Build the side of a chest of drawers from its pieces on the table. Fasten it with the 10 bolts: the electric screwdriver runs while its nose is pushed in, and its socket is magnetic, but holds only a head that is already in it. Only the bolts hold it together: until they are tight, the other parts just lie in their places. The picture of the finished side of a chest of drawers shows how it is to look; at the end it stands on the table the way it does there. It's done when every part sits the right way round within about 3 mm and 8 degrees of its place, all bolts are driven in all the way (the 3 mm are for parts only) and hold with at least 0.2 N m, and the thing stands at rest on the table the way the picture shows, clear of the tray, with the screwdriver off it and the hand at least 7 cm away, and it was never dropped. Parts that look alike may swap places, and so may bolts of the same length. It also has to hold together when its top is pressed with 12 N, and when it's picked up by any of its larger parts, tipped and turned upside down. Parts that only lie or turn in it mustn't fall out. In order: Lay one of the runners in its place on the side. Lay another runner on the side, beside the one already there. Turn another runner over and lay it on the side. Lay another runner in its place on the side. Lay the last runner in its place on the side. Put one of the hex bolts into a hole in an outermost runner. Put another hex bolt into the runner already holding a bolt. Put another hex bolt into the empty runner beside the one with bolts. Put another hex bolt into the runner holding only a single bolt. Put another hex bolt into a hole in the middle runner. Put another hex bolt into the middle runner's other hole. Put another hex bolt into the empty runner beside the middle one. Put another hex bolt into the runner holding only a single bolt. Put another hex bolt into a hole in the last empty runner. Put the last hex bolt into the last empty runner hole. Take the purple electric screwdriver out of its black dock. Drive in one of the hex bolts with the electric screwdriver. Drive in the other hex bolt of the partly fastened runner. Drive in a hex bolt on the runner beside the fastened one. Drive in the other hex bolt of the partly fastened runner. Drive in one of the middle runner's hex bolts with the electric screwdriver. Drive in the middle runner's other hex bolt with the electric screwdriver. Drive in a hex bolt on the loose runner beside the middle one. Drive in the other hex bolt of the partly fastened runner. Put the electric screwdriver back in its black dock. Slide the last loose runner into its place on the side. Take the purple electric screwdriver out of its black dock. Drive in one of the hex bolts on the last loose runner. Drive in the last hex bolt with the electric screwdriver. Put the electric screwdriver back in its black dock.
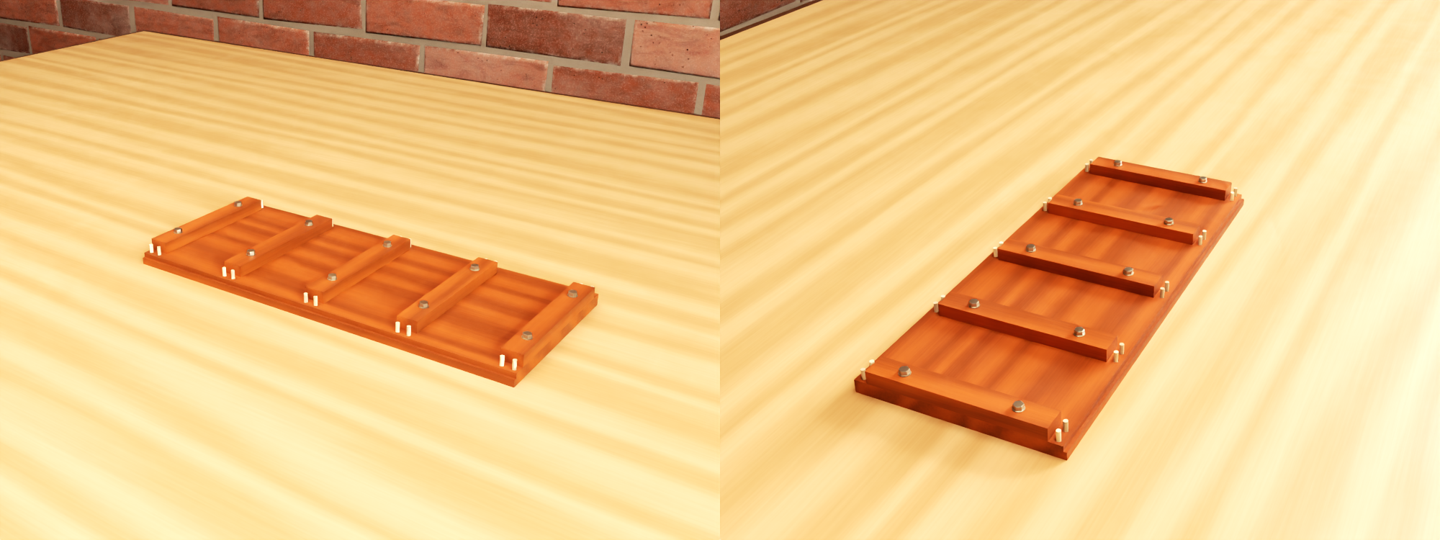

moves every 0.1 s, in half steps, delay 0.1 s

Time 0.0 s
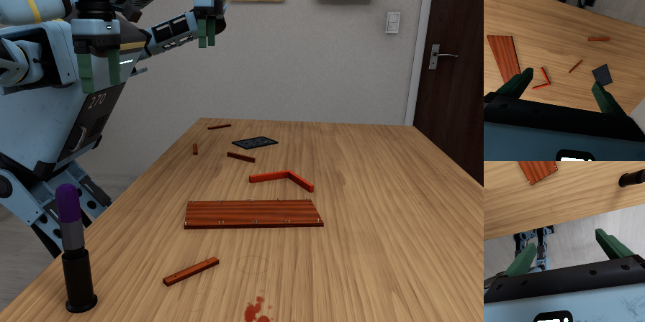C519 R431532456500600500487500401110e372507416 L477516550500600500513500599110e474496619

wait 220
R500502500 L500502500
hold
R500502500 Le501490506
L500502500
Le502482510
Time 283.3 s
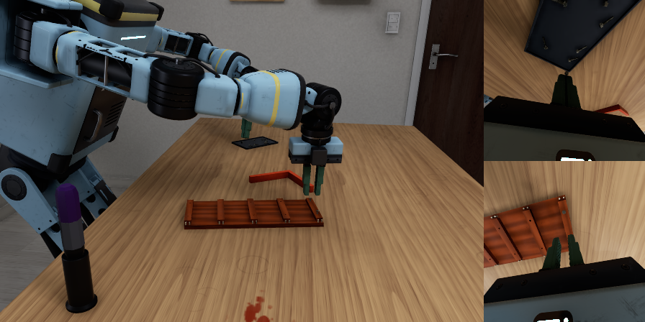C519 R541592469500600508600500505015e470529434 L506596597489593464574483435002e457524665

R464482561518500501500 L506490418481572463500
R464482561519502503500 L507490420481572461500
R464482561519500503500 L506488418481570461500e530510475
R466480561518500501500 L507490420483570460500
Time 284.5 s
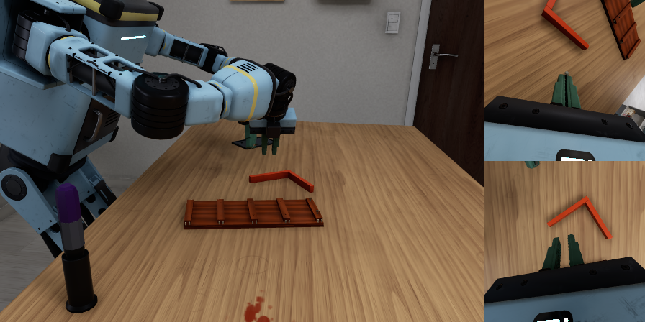C519 R518580509499589546600500504015e464536429 L510590544500581442417467455002e477534643

R469482554516500501500 L506490428490556451500
R472486549514500502500 L504492440493546459500
R480496540510500500500 L503494461495530472500
R489508528506500501500 L503496479498516486500
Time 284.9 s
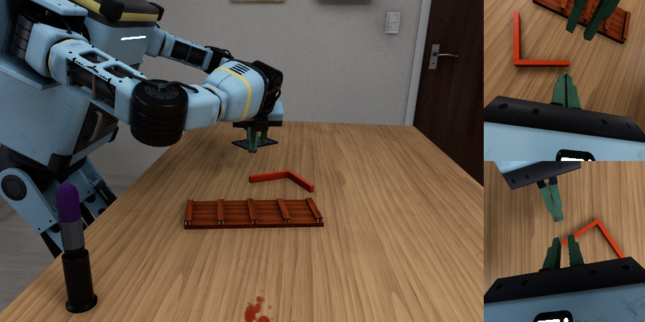C519 R512576520498583556600500504015e464539430 L511588530502577436400496492002e481536635

R495514519 L501498494499506494500
R500514510e501500506
R501508504
hold
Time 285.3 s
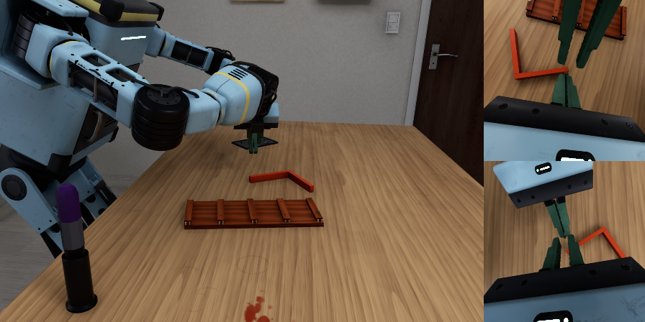C519 R511579523498582557600500504015e464540432 L511588528503577436400500496002e482536635

hold
hold
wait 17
R500504502
R499508506
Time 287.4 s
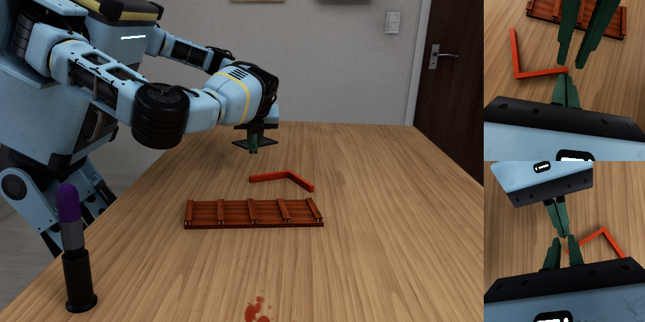C519 R511579523498582557600500503015e464540432 L511588528503577436400500496002e482536635

R500514510498500498500
R499520516
R498520514
R500516510
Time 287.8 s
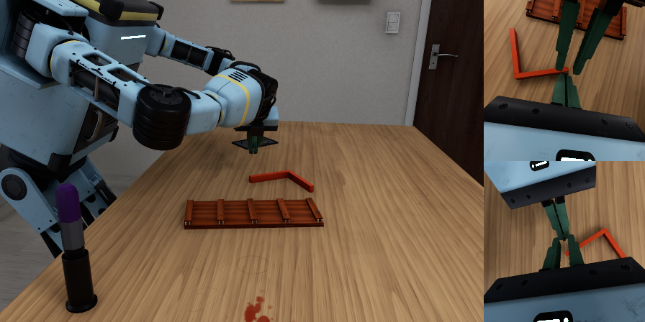C519 R511582526498583556600500504015e465542434 L511588528503577436400500496002e482536635

hold
hold
R500500500498500500485
hold
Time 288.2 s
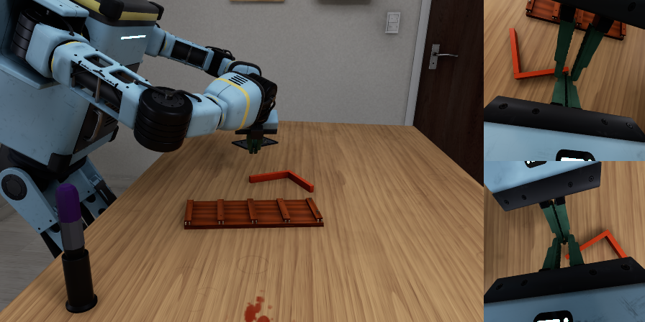C519 R511584527498583556600499503015e465542435 L511588528503577436400500496002e482536635

hold
R500500500
hold
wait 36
L500500500500500500514
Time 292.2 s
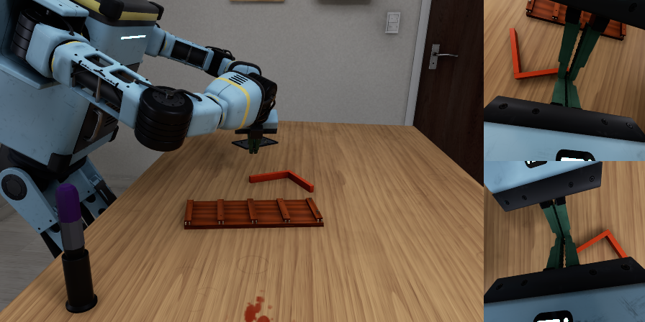C519 R511584527498583556600500504006e465542435 L511588528503577436400500496002e482536635

L500500500500500500508
hold
hold
hold
R499494496 L499496506
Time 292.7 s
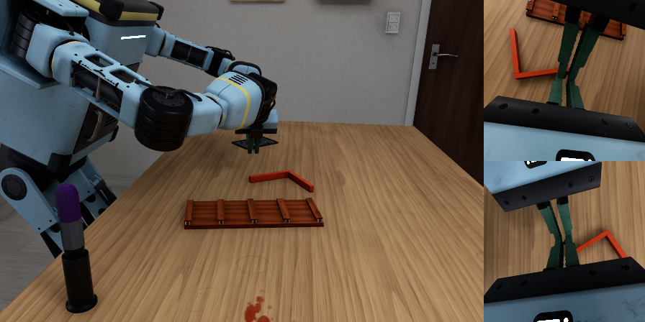C519 R511584527498583556600500504006e465542435 L511588528503577436400500496009e482536635

R500488490 L498490514
R506490477498500500500 L498486525503496504500
R510498464494500499500 L498488535506488509500
R518506440486500500500 L497494543511474516500
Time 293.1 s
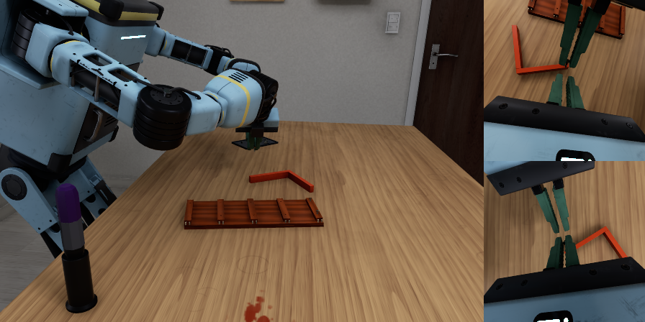C519 R512582522499584554600499504006e464541432 L510585533503578437400497492009e480534638

R527512420480500499500 L494504550517460526500
R533518407478500500500 L493510556522450531500
R534520401478500500500e496474474 L492512560524442532500e495478517
R533518399475500498500 L492512562525438530500
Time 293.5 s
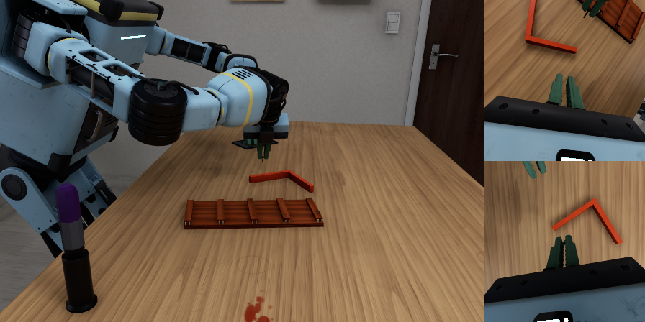C519 R518586503498591541600500504006e463536427 L509587545505587451412481457009e478530643

R532516401475500498500 L493512564525436528500
R530518405476500500500 L493512566524436524500
R528518414480500499500 L493510566524434520500
R521522435484500499500 L493510564523432516500
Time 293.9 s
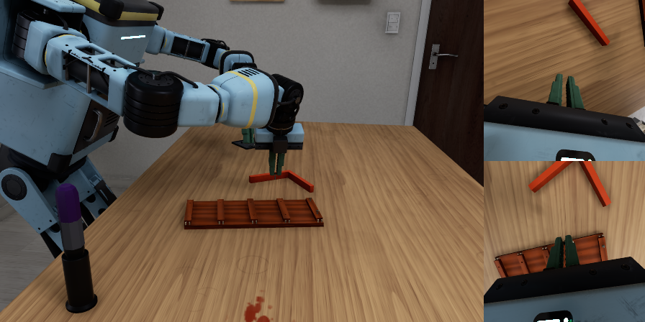C519 R525589483499597525600500504006e463533424 L508589559508595471447479418009e476528647

R511526460490500500500 L493510564523432514500
R505526483 L493508564522432510500e494490511
R501524496498500498500 L493508566523430506500
R500516500 L493508564523430502500
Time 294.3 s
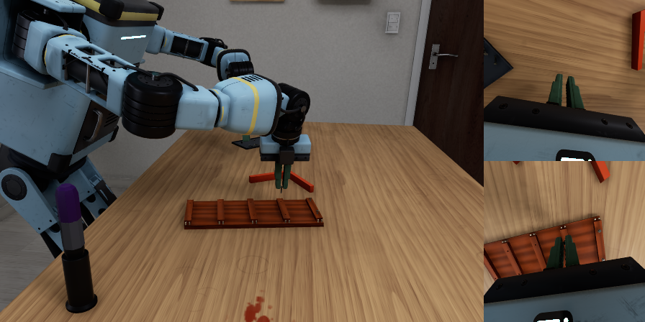C519 R526595477499598520600500504006e462534424 L506591573510599492496492400009e474527649

L491508564520430501500
R500502500 L491506564520430497500
L491506564521430492500
L492506562522432488500e495498507
